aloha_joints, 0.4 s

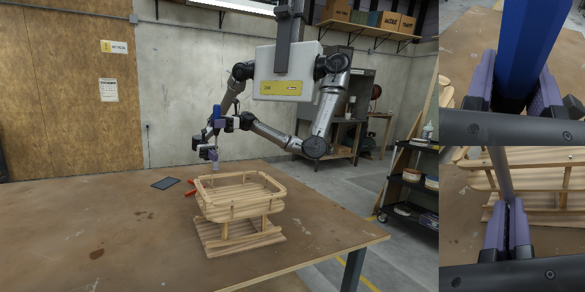R joints -14 34 -13 104 113 -46 88, 373 -194 221, 42 89 -17, 90 -43 0, 2. L joints 19 -1 -72 108 -53 -55 -119, 389 -188 385, 88 -47 -1, -47 -88 0, 32. Torso joints 539. Base. Camera 1154 319 519, -82 -51 -25, -54 84 3
[0.327, -0.017, -1.265, 1.879, -0.924, -0.962, -2.073, 0.34, -0.240, 0.586, -0.223, 1.819, 1.968, -0.796, 1.535, 0.02, 0.539, 0.000, 0.000, 0.000]

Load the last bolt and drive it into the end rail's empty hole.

[0.326, -0.015, -1.267, 1.872, -0.924, -0.960, -2.072, 0.21, -0.241, 0.477, -0.156, 1.726, 2.125, -0.927, 1.352, 0.05, 0.539, 0.000, 0.000, 0.000]
